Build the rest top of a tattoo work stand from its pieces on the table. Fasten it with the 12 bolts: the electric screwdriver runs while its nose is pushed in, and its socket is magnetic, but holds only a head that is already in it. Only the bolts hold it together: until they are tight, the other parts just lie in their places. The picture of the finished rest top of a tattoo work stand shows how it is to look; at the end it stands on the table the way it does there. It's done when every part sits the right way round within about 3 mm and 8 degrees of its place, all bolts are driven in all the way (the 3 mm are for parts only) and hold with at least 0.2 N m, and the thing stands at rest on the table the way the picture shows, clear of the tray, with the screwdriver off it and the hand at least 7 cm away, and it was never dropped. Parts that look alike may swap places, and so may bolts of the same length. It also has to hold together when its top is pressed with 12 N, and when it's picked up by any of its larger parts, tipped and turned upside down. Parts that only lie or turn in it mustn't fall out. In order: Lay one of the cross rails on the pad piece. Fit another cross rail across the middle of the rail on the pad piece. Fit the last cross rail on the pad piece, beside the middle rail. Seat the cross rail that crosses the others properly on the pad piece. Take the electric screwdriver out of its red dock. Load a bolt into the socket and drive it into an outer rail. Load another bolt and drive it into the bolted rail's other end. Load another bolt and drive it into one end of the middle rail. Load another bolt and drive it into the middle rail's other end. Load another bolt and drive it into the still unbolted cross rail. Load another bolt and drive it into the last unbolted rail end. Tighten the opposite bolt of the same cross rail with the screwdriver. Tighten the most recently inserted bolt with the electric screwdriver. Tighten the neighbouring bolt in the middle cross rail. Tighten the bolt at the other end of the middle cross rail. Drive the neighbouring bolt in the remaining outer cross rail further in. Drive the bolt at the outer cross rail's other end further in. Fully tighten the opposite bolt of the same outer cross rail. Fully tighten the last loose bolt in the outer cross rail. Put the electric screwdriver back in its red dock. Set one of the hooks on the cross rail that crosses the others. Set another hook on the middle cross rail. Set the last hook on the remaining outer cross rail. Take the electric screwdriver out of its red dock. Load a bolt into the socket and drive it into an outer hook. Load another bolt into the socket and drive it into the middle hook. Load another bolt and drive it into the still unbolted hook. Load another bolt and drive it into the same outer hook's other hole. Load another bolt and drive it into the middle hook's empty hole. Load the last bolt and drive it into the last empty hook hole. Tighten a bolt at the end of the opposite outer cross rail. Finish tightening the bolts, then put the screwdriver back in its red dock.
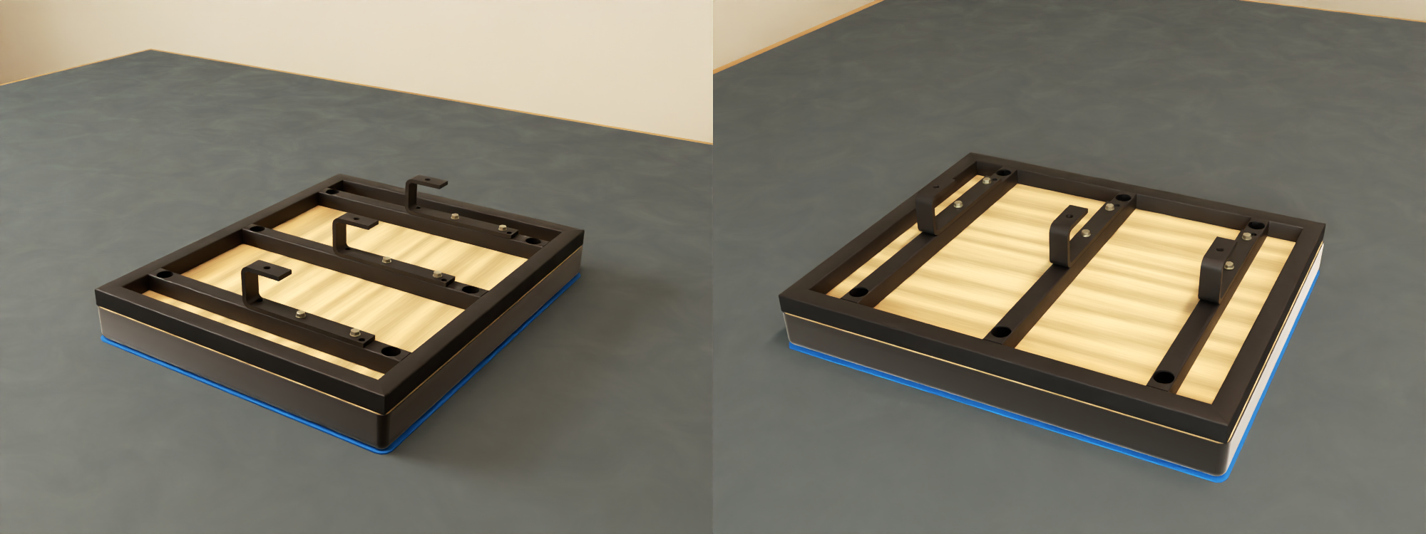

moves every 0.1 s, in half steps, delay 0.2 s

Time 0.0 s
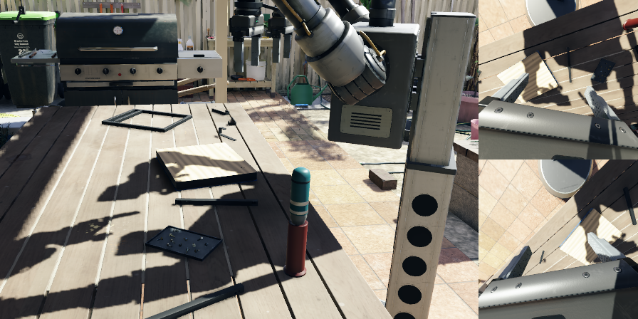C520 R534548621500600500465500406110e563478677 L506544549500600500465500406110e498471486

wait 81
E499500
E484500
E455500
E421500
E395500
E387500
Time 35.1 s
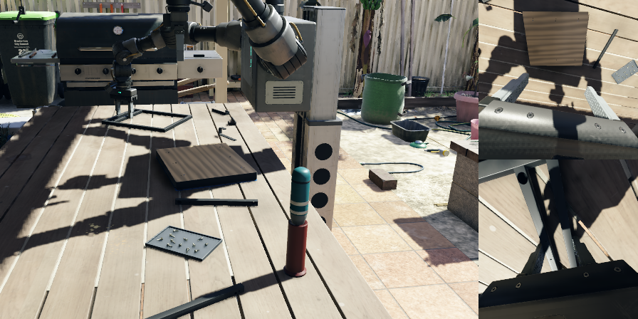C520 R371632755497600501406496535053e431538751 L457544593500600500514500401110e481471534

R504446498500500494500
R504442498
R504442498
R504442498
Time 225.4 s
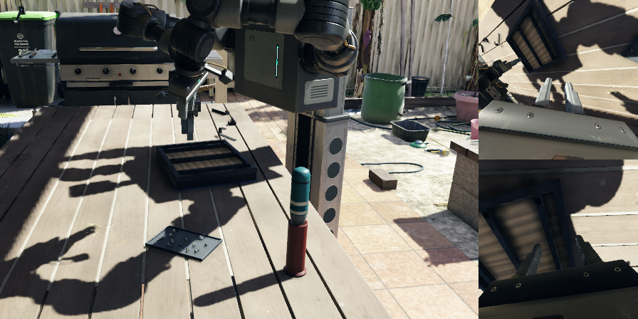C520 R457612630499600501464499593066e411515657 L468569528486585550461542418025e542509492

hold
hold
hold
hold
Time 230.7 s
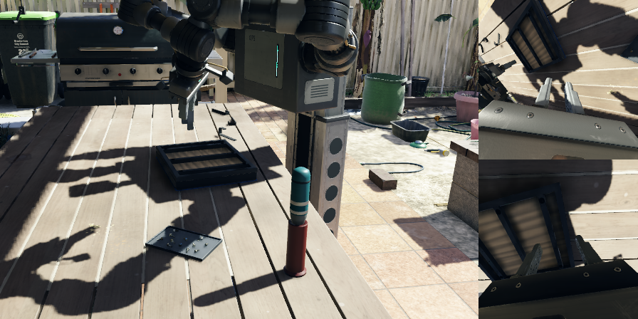C520 R457607629500600501463499593066e412512657 L470569527485585550463542417025e545509492

R510498472500492500500 L541498477500490500500 B490500538
R512498470500490500500 L543498479500490500500 B488499547
R510500471500490500500 L541500481500492500500 B486499554
R509500475499492502500 L538498485500492500500 B485499561
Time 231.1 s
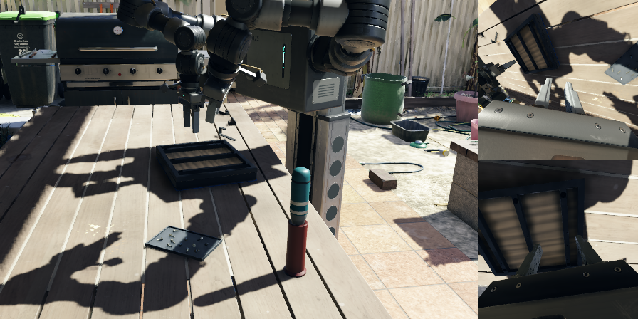C520 R464607617500600501449499586066e416512641 L493569519477585547477542412025e572511494

R510500480499492502500 L535500489500494500500 B483499567
R511498481500494500500 L533500491500494500500 B481499573
R512498484500494500500 L532500494500494500500 B480499576
R512500486500494500500 L527498496500494500500 B479498581
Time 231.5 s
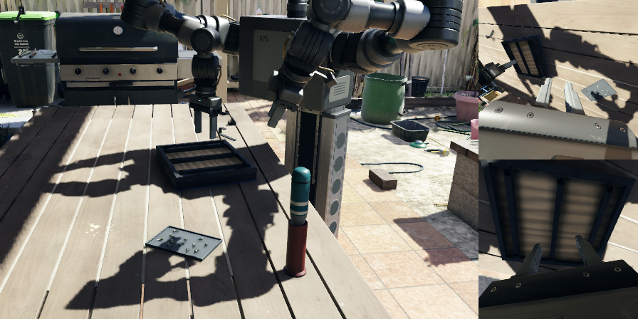C520 R479607601499600501429498571066e427512617 L531569513467585540498542409025e614512506

R510500490 L523498500500496500500 B479498583
R507500493500498500500 L517498501500496500500 B479498582
B479498582
R498500501 B480498580
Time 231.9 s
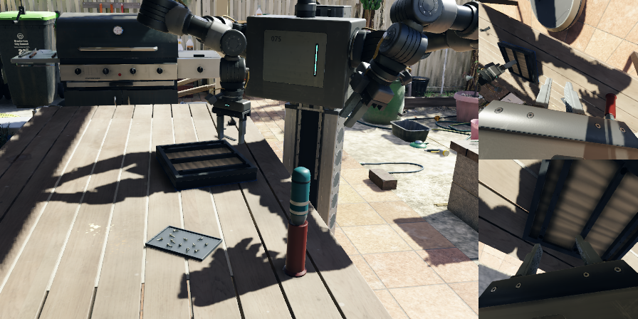C520 R501607590499600501413498549066e446512593 L575569519457585530523542412025e657513535

R497498502 L494500501 B480498578
R495500503 L490500499499502498500 B481498575
R492500506500502500500 L488500497500504500500 B482499570
R487500505500504500500 L481498495500504500500 B484499565
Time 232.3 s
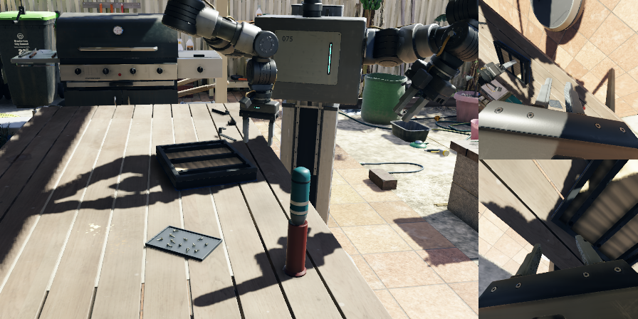C520 R520607586498600501404498527066e467512576 L609569534451585519543542420025e685513568

R483500506500506500500 L474500492500504500500 B485499559
R481500506500506500500e485492506 L472500490499506498500 B487499552
R477500508500506500500 L470500487500506500500 B489499543
R475500509500506500500 L464500483500508500500e470486474 B492499533
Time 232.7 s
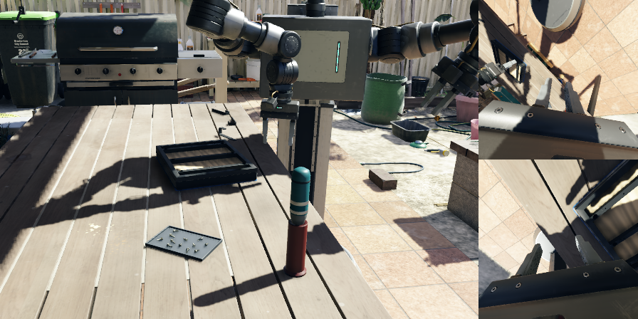C520 R533607587498600500401498513066e483512568 L628569549449585511554542427025e698512594

R471500509500508500500 L460500479500508500500 B495499524
R469502507500510500500 L458500476500510500500 B497499515
R469502509500510500500 L456500478500510500500
R475500509500508500500 L461500481500508500500
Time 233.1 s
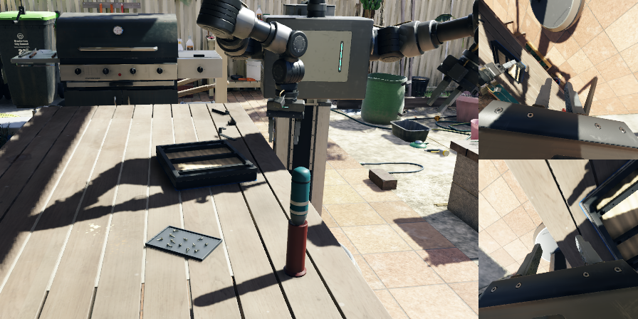C520 R534607589498600500401498511066e486511565 L630569552449585510555542428025e698510600

R479500509500506500500 L470500486500506500500
R486500504500504500500 L481500490500504500500
R494500503
L498498498
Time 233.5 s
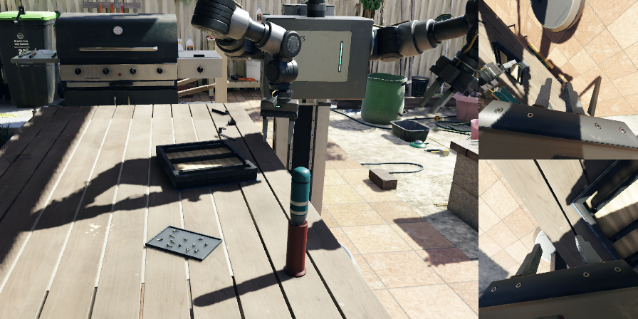C520 R531607590498600500401498515066e484511566 L625569550449585513552542426025e693510596

hold
R498500500 L498500500
L498500500
hold
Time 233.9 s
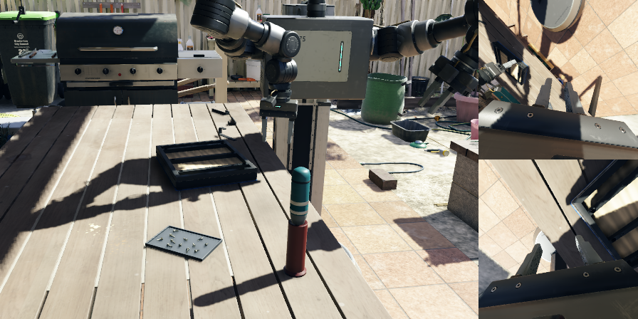C520 R530607590498600500401498515066e483511566 L624569549449585513552542426025e692509595

hold
B500500500
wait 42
R499498496
R500496486496500501500
R502492467492500501504
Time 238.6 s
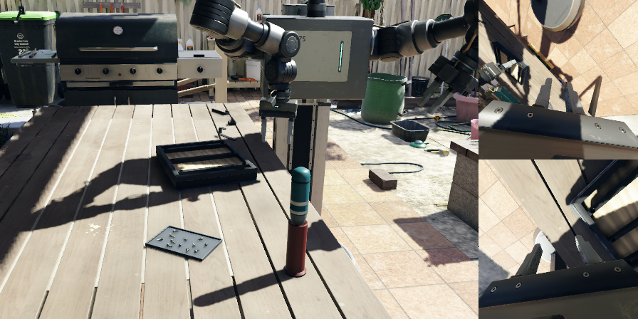C520 R530607590498600500401498515066e482511566 L624569549450585513552542426025e692509595

R502486441488500502500e502464512
R505480415482500502500
R506474392478500503500e500462514
R507472382476500503500
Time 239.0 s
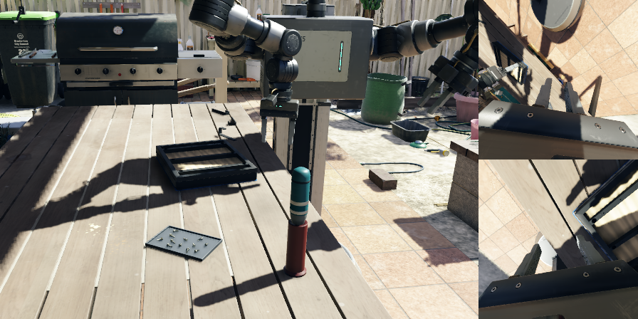C520 R530604580497600492401498516070e482506567 L624569549450585513552542426025e692509595

R504472378474498503500
R504472378474498503500
R504472378474500503500
R504470376472500504500e510492501
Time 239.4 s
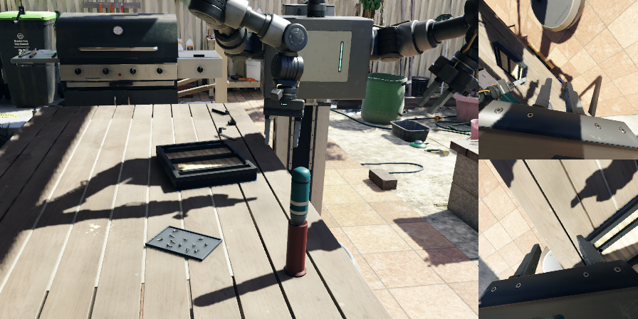C520 R532599556495597477401498515070e482503569 L624569549450585513552542426025e692509595

R504470378472500504500
R504470378472498502500
R506472378474500501500e518502496
R506472378474500503500
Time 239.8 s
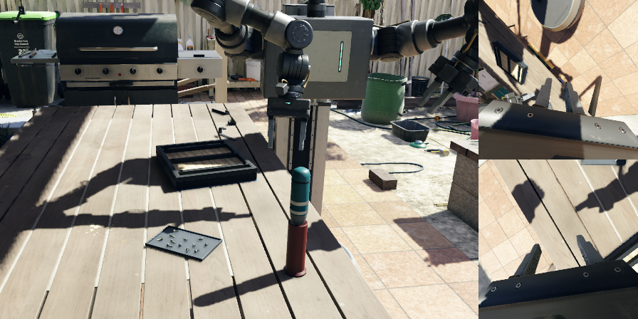C520 R532593532493592461401499515070e484503569 L624569549450585513552542426025e692509595

R506470380472498504500
R507468382472498504500
R507468382472500504500
R505470382474500503500
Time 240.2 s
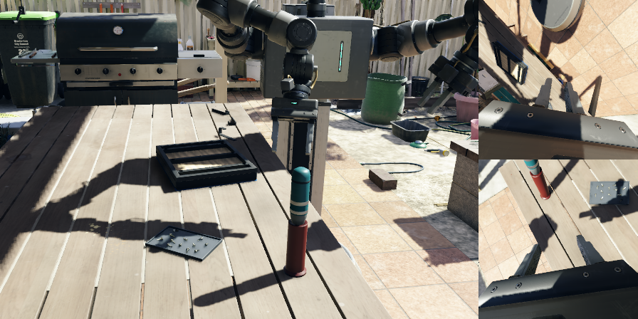C520 R533587508491583445401499515070e489504567 L624569549450585513552542426025e692509595

R505470382474498501500
R505470384474498501500
R506472396476500503500
R506476410478500503500
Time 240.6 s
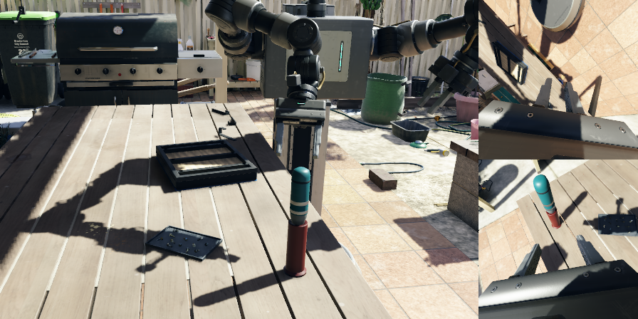C520 R534581485490573432401500514070e495508565 L624569549450585513552542426025e692509595

R505482435484500502500
R505490459488498500500
R504494481
hold
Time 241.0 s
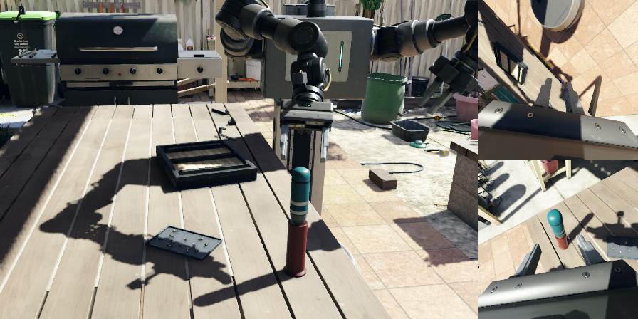C520 R535578471489565425401499515070e501512564 L624569549450585513552542426025e692509595

R500500500500500500500
hold
hold
hold
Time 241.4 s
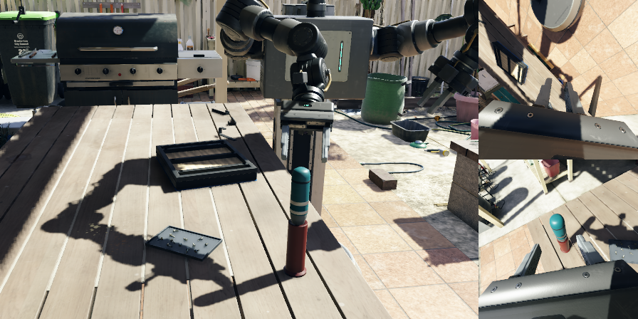C520 R535577470489564424401500514070e501512564 L624569549450585513552542426025e692509595

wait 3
R500500500500500500488
R499504496
R497510490
R493520481
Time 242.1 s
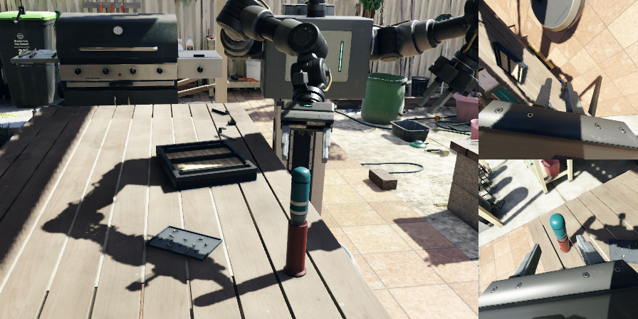C520 R535578470489564424401500514062e501513564 L624569549450585513552542426025e692509595

R492530469
R491534461
R493536461
R493534461
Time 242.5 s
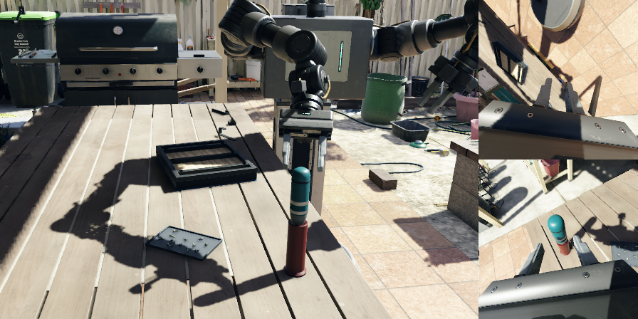C520 R534583465489565425401500514058e504519562 L624569549450585513552542426025e692509595

R495532462
R493530465
R496528466e532556498
R495522474
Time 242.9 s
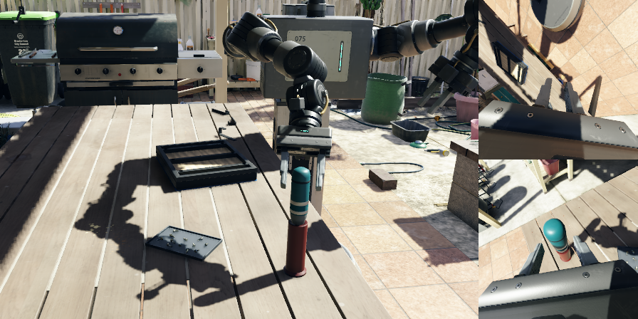C520 R532590457489565425401500514058e510528561 L624569549450585513552542426025e692509595

R496516482
R497508492
hold
hold
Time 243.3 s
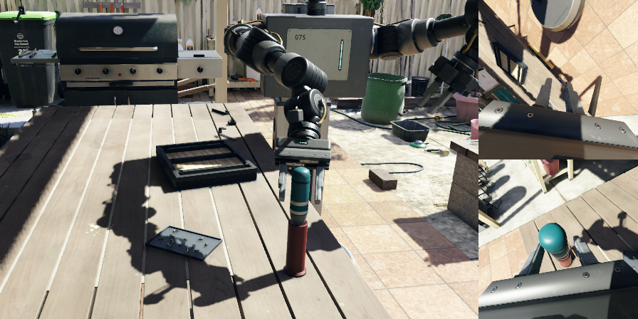C520 R532593453489565425401500514058e515535561 L624569549450585513552542426025e692509595

R500498500498502500460
R500498500500502500460
R500500500500500500460
R500500500500500500461
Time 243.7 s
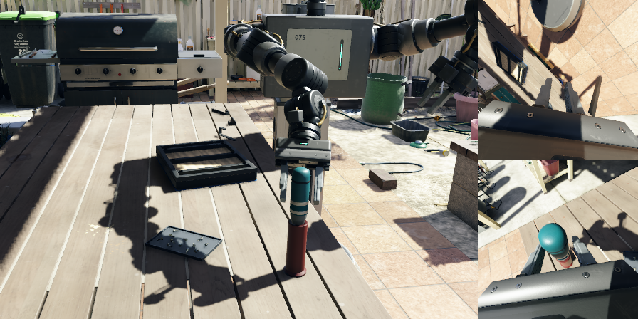C520 R532593453489564424401500515047e515535561 L624569549450585513552542426025e692509595

hold
hold
hold
hold
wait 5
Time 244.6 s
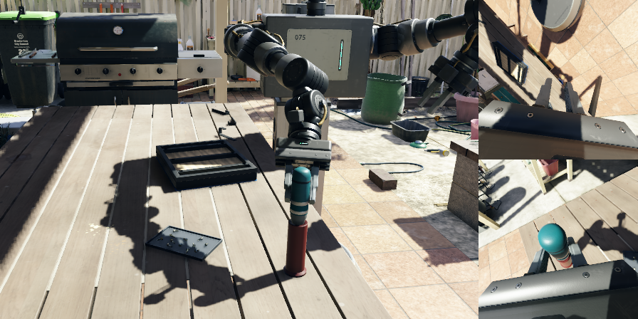C520 R532593453488564424401500515036e515535561 L624569549450585513552542426025e692509595

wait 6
R500494500
R500486500
R500466500
R500444500
R500426502
R500418502
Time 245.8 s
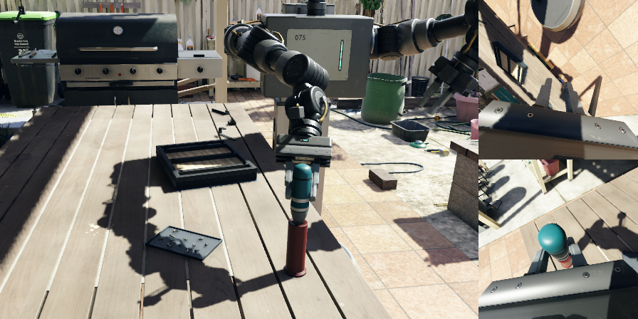C520 R532588453489565424401500515036e515532561 L624569549450585513552542426025e692509595

R500414502
R500416502
R500416502 L502500500
R500416502500498500500 L504502497498500500484
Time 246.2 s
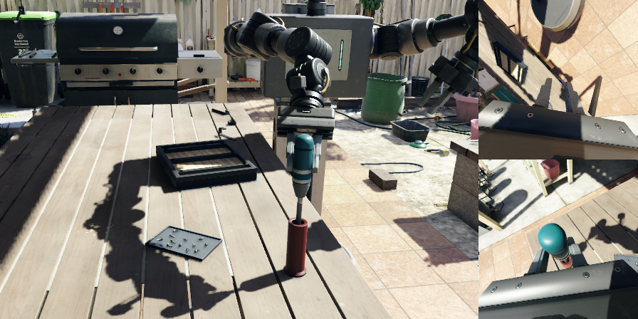C520 R532572453489564424401500515036e515523562 L624569549450585513552542426025e692509595

R503426504502492502500 L507504495496498501500
R505442509506484503500 L511504492494496501500
R510464517513474504500 L513506490492496501500
R512480527517464506500 L517506488492494501500
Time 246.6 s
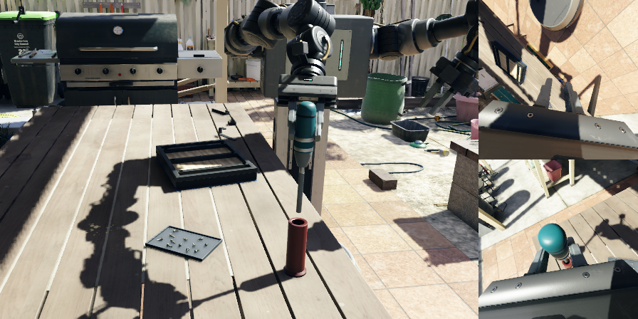C520 R533559454492566425400499510036e518516564 L625570548449585511553541425010e693510596

R513492537517456506500 L519508487492494501500
R514498543517452504500 L519506487492494501500
R515500550517450504500 L517508490490494501500
R518500556514446502500 L517508494490494501500
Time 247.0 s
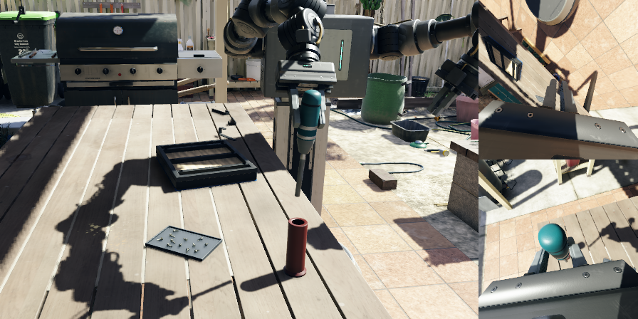C520 R535556459506573432401495486036e511510565 L628571546448585505555538425009e696511597

R516498562512446502500 L520508495490496501500
R515498569512446500500 L518506498490496501500
R514498575510446499500 L516506498490494501500
R512498579508446497500 L516508500492494501500
